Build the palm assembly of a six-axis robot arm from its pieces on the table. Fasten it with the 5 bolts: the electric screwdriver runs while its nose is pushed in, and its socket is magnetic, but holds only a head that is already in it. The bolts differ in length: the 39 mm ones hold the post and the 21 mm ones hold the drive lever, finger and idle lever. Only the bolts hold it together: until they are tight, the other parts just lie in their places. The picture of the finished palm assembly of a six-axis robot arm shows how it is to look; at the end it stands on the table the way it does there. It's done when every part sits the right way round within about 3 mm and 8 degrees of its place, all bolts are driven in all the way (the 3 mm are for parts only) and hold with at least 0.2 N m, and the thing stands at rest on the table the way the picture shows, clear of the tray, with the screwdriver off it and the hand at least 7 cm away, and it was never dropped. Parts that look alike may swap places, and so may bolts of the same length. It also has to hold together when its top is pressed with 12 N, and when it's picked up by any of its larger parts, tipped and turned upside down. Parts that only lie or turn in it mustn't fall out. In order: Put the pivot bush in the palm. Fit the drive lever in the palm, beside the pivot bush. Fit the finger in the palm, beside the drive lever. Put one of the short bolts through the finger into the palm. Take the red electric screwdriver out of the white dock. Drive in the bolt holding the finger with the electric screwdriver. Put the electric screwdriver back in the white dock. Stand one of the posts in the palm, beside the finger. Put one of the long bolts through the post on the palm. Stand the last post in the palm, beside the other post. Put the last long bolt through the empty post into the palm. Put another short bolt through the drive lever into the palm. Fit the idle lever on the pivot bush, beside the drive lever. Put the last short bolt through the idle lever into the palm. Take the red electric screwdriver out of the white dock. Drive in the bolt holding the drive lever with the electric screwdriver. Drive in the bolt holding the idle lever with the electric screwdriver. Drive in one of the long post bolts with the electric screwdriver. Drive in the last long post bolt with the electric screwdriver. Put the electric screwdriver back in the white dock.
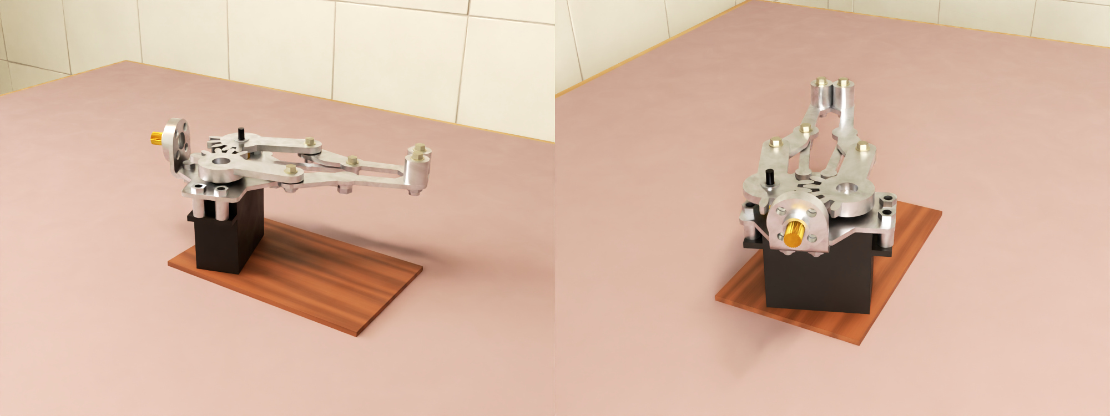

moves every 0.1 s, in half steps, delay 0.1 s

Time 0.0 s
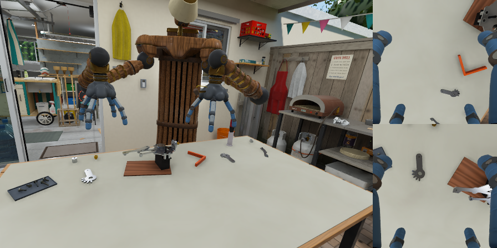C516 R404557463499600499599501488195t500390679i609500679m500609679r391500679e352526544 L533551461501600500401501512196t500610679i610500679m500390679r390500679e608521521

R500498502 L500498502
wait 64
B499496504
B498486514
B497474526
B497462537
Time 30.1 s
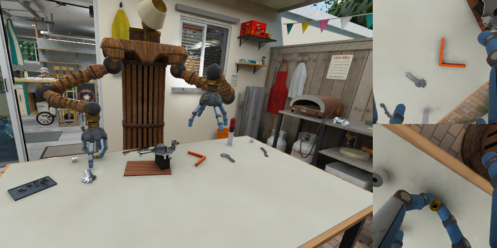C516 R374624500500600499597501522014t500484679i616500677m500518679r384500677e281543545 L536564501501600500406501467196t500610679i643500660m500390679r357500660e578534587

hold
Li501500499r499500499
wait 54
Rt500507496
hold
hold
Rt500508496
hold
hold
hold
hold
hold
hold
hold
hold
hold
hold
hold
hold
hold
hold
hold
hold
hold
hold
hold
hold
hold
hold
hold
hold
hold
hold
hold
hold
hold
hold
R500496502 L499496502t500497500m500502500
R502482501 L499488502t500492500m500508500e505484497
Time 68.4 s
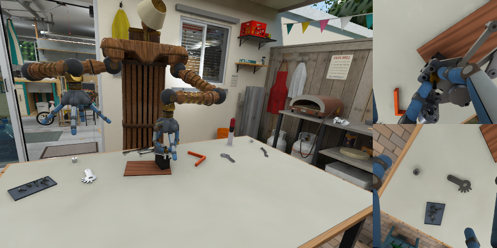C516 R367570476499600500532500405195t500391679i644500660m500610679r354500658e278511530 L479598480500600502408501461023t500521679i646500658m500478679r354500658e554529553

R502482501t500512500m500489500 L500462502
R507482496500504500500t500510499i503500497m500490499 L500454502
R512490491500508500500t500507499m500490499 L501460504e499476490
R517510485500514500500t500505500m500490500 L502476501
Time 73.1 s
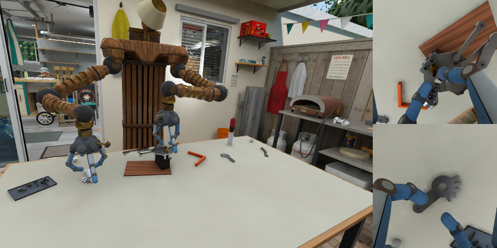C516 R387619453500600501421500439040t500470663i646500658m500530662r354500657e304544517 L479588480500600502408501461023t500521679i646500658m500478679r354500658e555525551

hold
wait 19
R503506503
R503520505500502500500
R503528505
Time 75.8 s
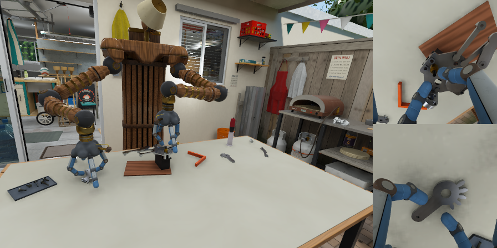C516 R388626454500600502420501440040t500470663i646500657m500530662r354500657e306547518 L479588480500600502408501461023t500521679i646500658m500478679r354500658e555525551

R500512502
R500508502
R500506502
hold
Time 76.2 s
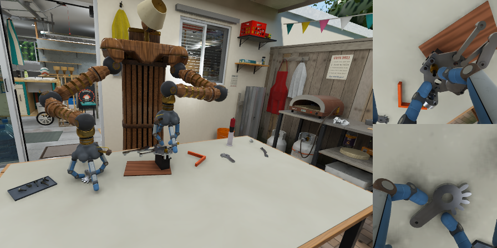C516 R388629454500600502420501440040t500470663i646500657m500530662r354500657e306549519 L479588480500600502408501461023t500521679i646500658m500478679r354500658e555525551

R500500502
Rt500503500m500497500
Rt500505500m500496500
hold
Rt500504501m500496501
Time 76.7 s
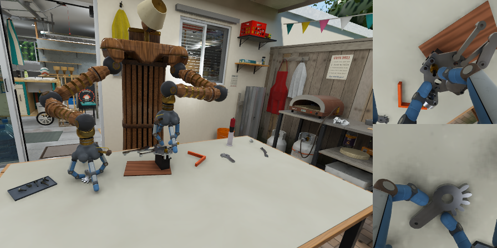C516 R388629454500600501420501440035t500473662i646500657m500528662r354500657e306549519 L479588480500600502408501461023t500521679i646500658m500478679r354500658e555525551

Rt500504501m500496501
Rt500504501m500496501
Rt500505500m500495500
Rt500499500m500495500
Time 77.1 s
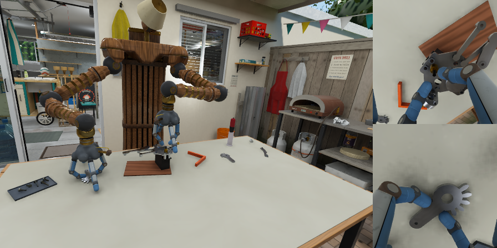C516 R388629454500600501420501440025t500478663i646500657m500523663r354500657e306549519 L479588480500600502408501461023t500521679i646500658m500478679r354500658e555525551

Rt500503498i499500501m500495497r501500501
Rt500509493i493500506m500486490r504500503
Rt500516488m500479483r508500506
Rt500516488i492500506m500478482r508500506
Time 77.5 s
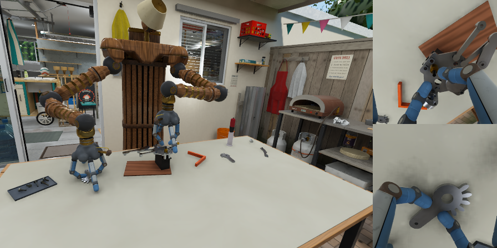C516 R388629454500600501420501440021t500479662i643500661m500521662r357500660e306549519 L479588480500600502408501461023t500521679i646500658m500478679r354500658e555525551

R500496502i492500506r508500506
R500492502i492500506r508500506
R503486503t500516488i492500506r508500505
R503480503i492500505r508500505
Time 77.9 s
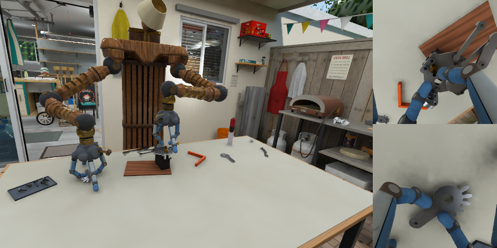C516 R388629454500600501420501440021t500480662i636500666m500521662r365500666e306549519 L479588480500600502408501461023t500521679i646500658m500478679r354500658e555525551

R500478502i492500505r508500505e500488492
R500478502i492500505r508500505
R502482501i492500505r508500505
R502486501i491500505r509500504
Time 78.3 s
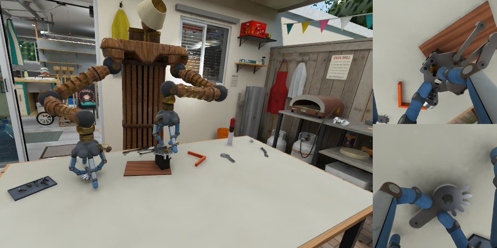C516 R388625454500600501420501440021t500480663i626500672m500521662r376500673e305547518 L479588480500600502408501461023t500521679i646500658m500478679r354500658e555525551

R500492502i494500503r507500503
Rr505500502
Ri497500501
hold
Ri497500501m501477483
hold
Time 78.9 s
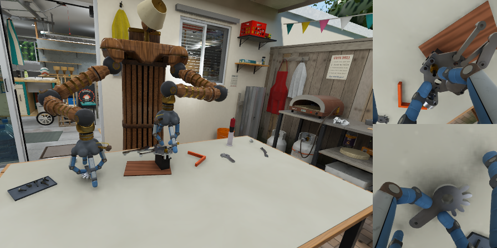C516 R388623454500600501420501440021t500480663i617500677m500521662r384500677e305546518 L479588480500600502408501461023t500521679i646500658m500478679r354500658e555525551

hold
hold
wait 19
R500484502 L505488505
R500464502 L511474510
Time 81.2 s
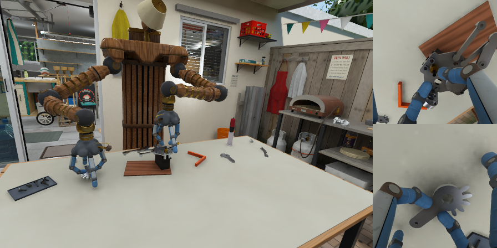C516 R388624454500600501420501440021t500480663i615500677m500521662r384500677e305546518 L479588480500600502408501461023t500521679i646500658m500478679r354500658e555525551

R500440502500494500500e494470485 L526468522500508500500
R503422503500486500500 L545474538500518500500
R503406503500480500500e492450477 L562480550500530500500e554486548
R503396503500476500500 L575484559500540500500
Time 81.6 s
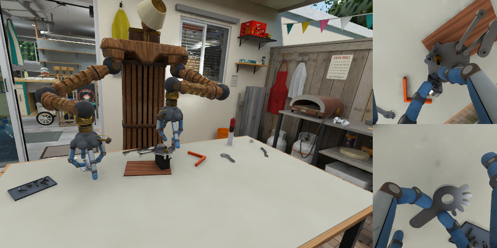C516 R388612454500600501423500436021t500480663i615500677m500521662r384500677e303541516 L485583485501600501406501467023t500521679i646500658m500478679r354500658e561523556

R508392506500470502500e497438472 L580484562500546500500
R519396512502468501500 L580486564500550500500
R540408521502466501500e519448462 L580486562502554500500e556482575
R562426532502466500500 L580486562502556500500
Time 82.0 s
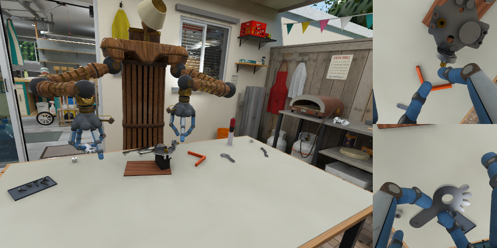C516 R390589455499600501439500421021t500480663i615500677m500521662r384500677e302528511 L502579498501600500400501501023t500521679i646500658m500478679r354500658e575520572

R580450540500464502500e548470455 L580486562502558500500e547480581
R590472545500462502500 L580488562502558501500
R595486548502462501500e565488455 L582488562502558500500e541478587
R595496548502462500500 L582488564500558500500
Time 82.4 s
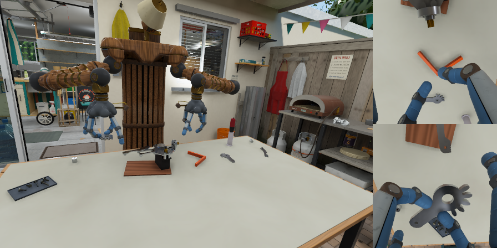C516 R406577463498600500464500407021t500480663i615500677m500521662r384500677e311521502 L519577511500600500411501545023t500521679i646500658m500478679r354500658e586516591

R595498548502462500500 L580486564500556500500
R593498551502462500500e578496460 L578486563502552500500e525478591
R595498548500462500500 L577486561501548498500
R594498546500464500500e586494466 L575486561500546498500
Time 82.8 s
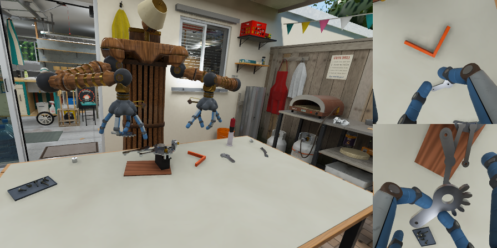C516 R427577474497600501493501400021t500480663i615500677m500521662r384500677e327520493 L537574525500600499438501578023t500521679i646500658m500478679r354500658e593511614

R594498546502466500500 L568486557502538500500
R593502549502466500500e591496475 L558488549502528500500
R588512548501468498500 L545490538502516500500
R584524547501472498500 L534492529501506498500
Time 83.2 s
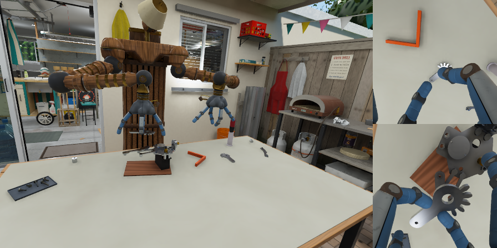C516 R449577485496600501520502402021t500480663i615500677m500521662r384500677e347518486 L552572538500600498464501593023t500521679i646500658m500478679r354500658e595508633

R567544537500476498500e569518495 L517494516500502498500
R543560524500480498500 L503496505
R517558512500488498500
R501546504500494498500
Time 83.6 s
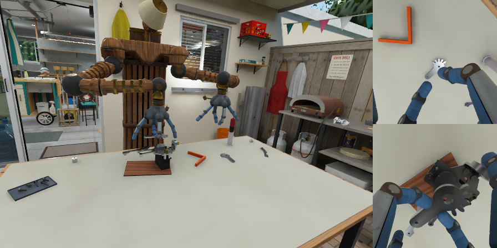C516 R464587493496600501539502408021t500480663i615500677m500521662r384500677e362522485 L557571542500600498467502594023t500521679i646500658m500478679r354500658e595508639

R496526501
hold
R496500501
hold
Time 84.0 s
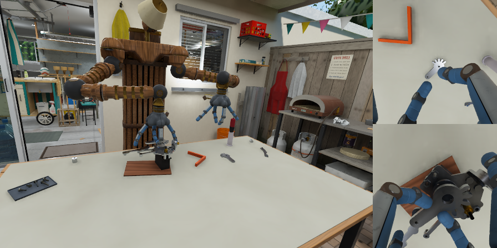C516 R465594493496600501541502409021t500480663i615500677m500521662r384500677e362526486 L557571542500600499467502594023t500521679i646500658m500478679r354500658e595507639

hold
Rt500516487
hold
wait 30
R499504502499500502500
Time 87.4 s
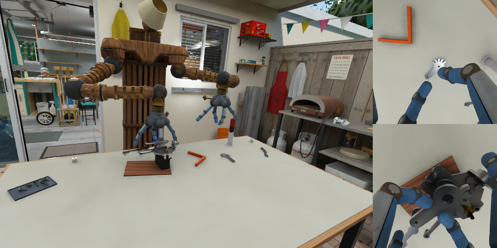C516 R465594493496600500541502409021t500480662i615500677m500521662r384500677e362526486 L557571542500600498467502594023t500521679i646500658m500478679r354500658e595508639

R501512504497500505500
R500514502497500505500
R499510502497500503500
R499506502
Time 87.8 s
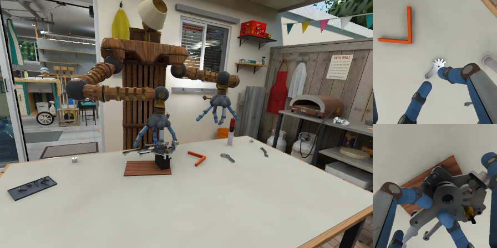C516 R465596493493600499541502409021t500480662i615500677m500521662r384500677e364526486 L557571542500600499467502594023t500521679i646500658m500478679r354500658e595508639

R499504502e504496499
R498504500
R496504501
R495504503
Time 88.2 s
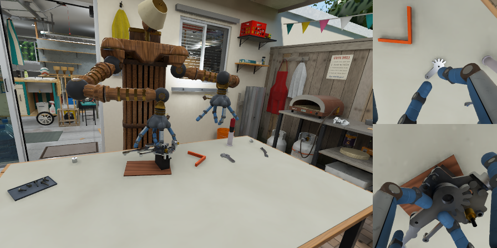C516 R465598493493600498541501409021t500480662i615500677m500521662r384500677e365526486 L557571542500600499467502594023t500521679i646500658m500478679r354500658e595507639

R495500503
R494498501
R494498500
R496500499
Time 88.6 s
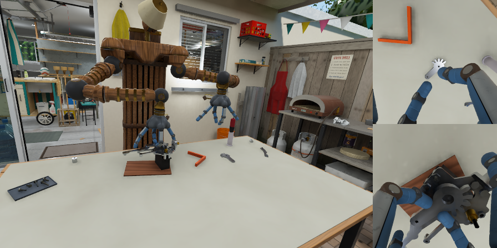C516 R464598493493600498541501409021t500480662i615500677m500521662r384500677e364526486 L557571542500600498467502594023t500521679i646500658m500478679r354500658e595507639

R499500496
hold
R500498500
R500498502
R501500504
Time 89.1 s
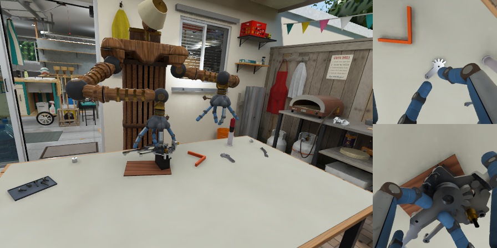C516 R464598493493600498541501409021t500480662i616499677m500521662r384500677e364526486 L557571542500600498467502594023t500521679i646500658m500478679r354500658e595507639

R499500504
R497500503
R494500501
hold
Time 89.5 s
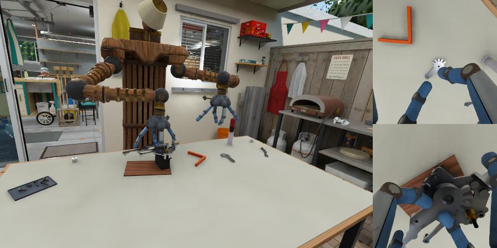C516 R465598493493600498541501409021t500480662i615500677m500521662r384500677e364527486 L557571542500600498467502594023t500521679i646500658m500478679r354500658e595507639

hold
R498502500t500513490m501481486
Rt500505496m500492495
Rt500499500m500500501
Rm500501500
Rt500498500m500502500
Rt500498500m500503500
Rt500494500i504500498m500505500r496500498
Rt500494500i516500491m500506500r485500492
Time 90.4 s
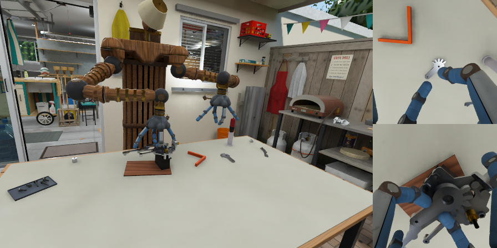C516 R465599493493600498541501409026t500478662i616500677m500523662r384500677e364527486 L557571542500600499467502594023t500521679i646500658m500478679r354500658e595507639

Rt500496500m500504500r483500491
Ri521500487r483500490
Ri517500488r486500490
Rr488500491
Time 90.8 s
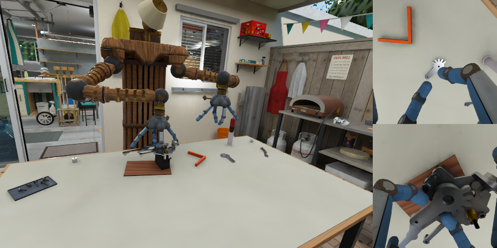C516 R465599493493600498541501409036t500472662i633500667m500528663r367500668e364527486 L557571542500600498467502594023t500521679i646500658m500478679r354500658e595507639

Ri506500495r492500493
Rr495500496
hold
Rr496500496
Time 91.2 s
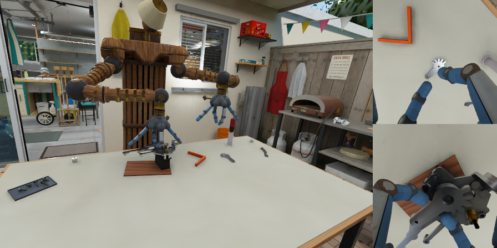C516 R465599493493600498541501409036t500472663i645500658m500528663r357500660e364527486 L557571542500600498467502594023t500521679i646500658m500478679r354500658e595507639

Rr498500498
hold
Rr497500497
Rr497500497
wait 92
R499498502501500498500
R499496502501500496500
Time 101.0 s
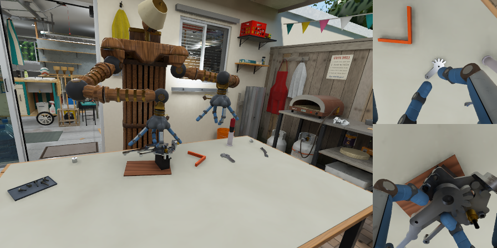C516 R465599493493600498541501409036t500472663i646500658m500528663r356500660e364527486 L557571542500600498467502594023t500521679i646500658m500478679r354500658e595507639

R499496502500500494500
R499498502500502494500
R498500500501502496500
R498498500501500498500
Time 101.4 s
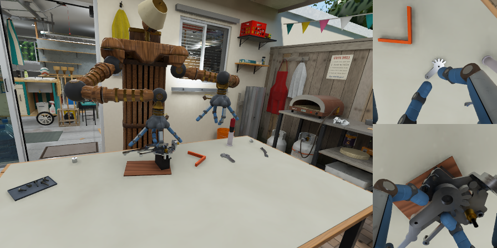C516 R465598494497600499540500408036t500472663i646500658m500528663r356500660e362528487 L557571542500600498467502594023t500521679i646500658m500478679r354500658e595507639

hold
hold
Rt500503500m500497500r498500498
Rt500505500m500495500
hold
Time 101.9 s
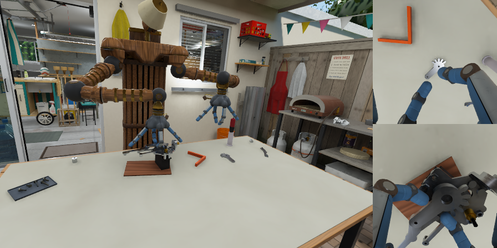C516 R465598493498600500540501409035t500473663i646500658m500528663r357500660e361528487 L557571542500600498467502594023t500521679i646500658m500478679r354500658e595507639

Rt500504500m500495500
Rt500504500m500495500
Rt500504500m500495500
Rt500500499m500499499
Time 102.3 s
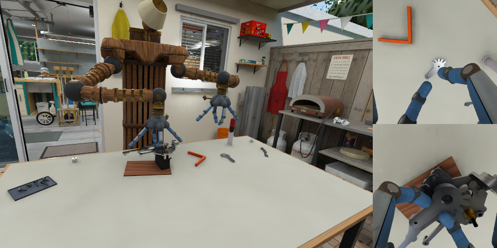C516 R465598493498600500540501409024t500478663i646500658m500522663r357500661e361528487 L557571542500600498467502594023t500521679i646500658m500478679r354500658e595507639

Rt500506495i497500502m500490492r499500499
Rt500512491i494500505m500481485r502500502
Rt500515489i492500506m500477482r506500505
Ri492500506r508500506
R498500500t500515489i492500506r508500506
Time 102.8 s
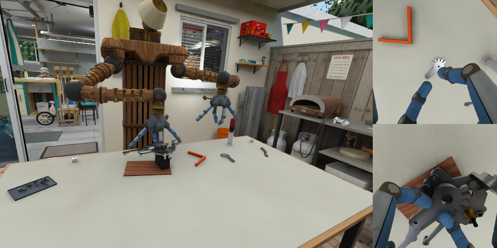C516 R465598493498600500541501409022t500479662i640500662m500521662r360500663e361528487 L557571542500600498467502594023t500521679i646500658m500478679r354500658e595507639

Ri492500505r506500505
Ri492500505r506500504
Ri492500505r504500503
Rt500515488i492500505r502500501
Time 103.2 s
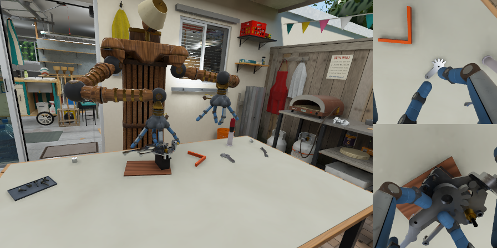C516 R465598493498600500541501409021t500479662i630500669m500521662r369500670e361528487 L557571542500600498467502594023t500521679i646500658m500478679r354500658e595507639

Ri491500505m500477483
Ri491500504
Ri493500503
hold
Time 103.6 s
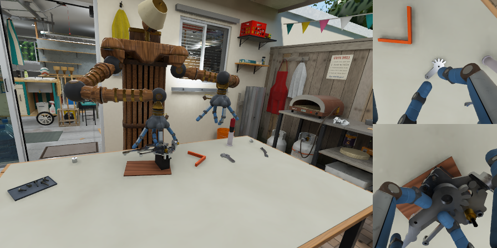C516 R465598493498600500541501409021t500479662i620500675m500521662r375500674e361528487 L557571542500600498467502594023t500521679i646500658m500478679r354500658e595507639

hold
Rt500516488i499500501
hold
R499498502
R499494502
R498490500
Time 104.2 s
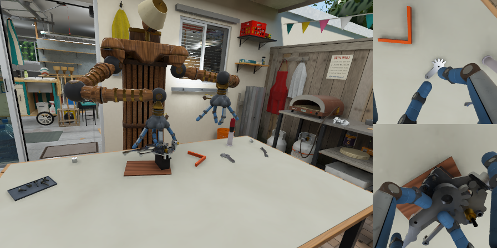C516 R465598493498600500540501409021t500480662i616500677m500521662r376500674e361528487 L557571542500600498467502594023t500521679i646500658m500478679r354500658e595507639

R496486501m501477482
R496480501
R496480501500500502500
R498486500
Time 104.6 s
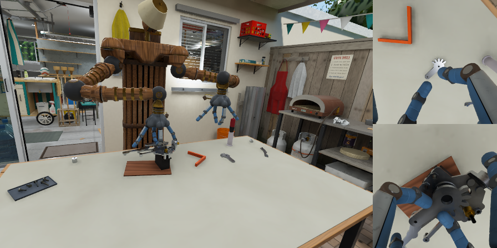C516 R465596493498600500540501409021t500480662i616500677m500521662r376500674e361527487 L557571542500600498467502594023t500521679i646500658m500478679r354500658e595507639

R498492500499500502500
hold
hold
R496498501
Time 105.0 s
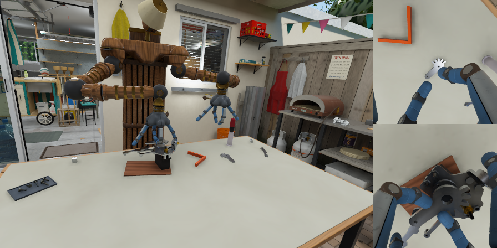C516 R465594493496600499541501409021t500480662i616500677m500521662r376500674e363526486 L557571542500600499467501594023t500521679i646500658m500478679r354500658e595507639

hold
hold
hold
R498498500
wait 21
Rm502477483
hold
Rm501477483
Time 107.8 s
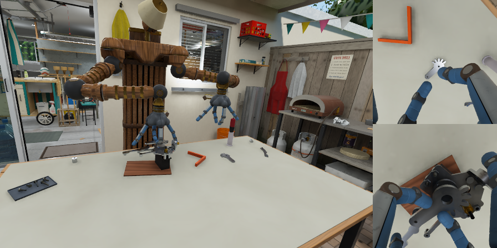C516 R465594493496600499540501409021t500480662i616500677m500521662r376500674e362526486 L557571542500600498467502594023t500521679i646500658m500478679r354500658e595507639

Rt500516487
hold
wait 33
R499502502499498502500
R500508502496498507500e523488494
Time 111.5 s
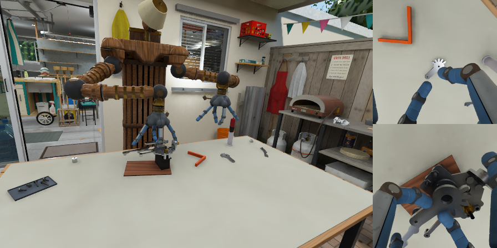C516 R465594493496600499540501409021t500480662i616500677m500521663r376500674e362526486 L557571542500600498467502594023t500521679i646500658m500478679r354500658e595507639

R500510502494500508500
R500510502495500505500
R499508502
R499506502
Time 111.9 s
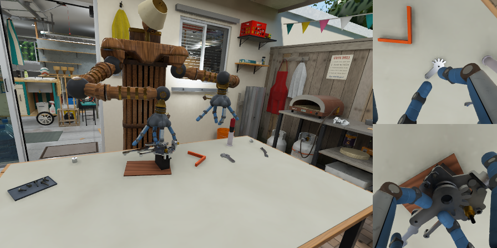C516 R465596493491599496541500409021t500480662i616500677m500521663r376500674e366524485 L558571542500600498467502594023t500521679i646500658m500478679r354500658e595508639

R498504500
R498504500
R497502503
R495500505
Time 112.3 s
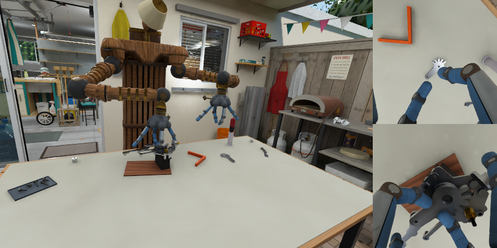C516 R465598493491599496541500409021t500480662i616500677m500521663r376500674e367525485 L557571542500600498467502594023t500521679i646500658m500478679r354500658e595508639

R493500504
hold
R495498497
hold
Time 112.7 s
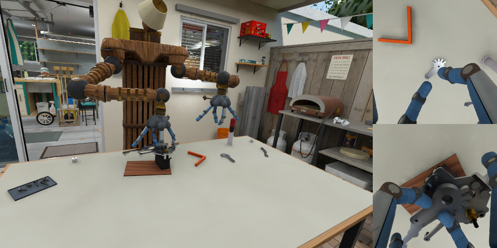C516 R464598494491599496541500409021t500480662i616500677m500521663r376500674e366525486 L557571542500600498467502594023t500521679i646500658m500478679r354500658e595508639

R500498498
hold
R500500502
hold
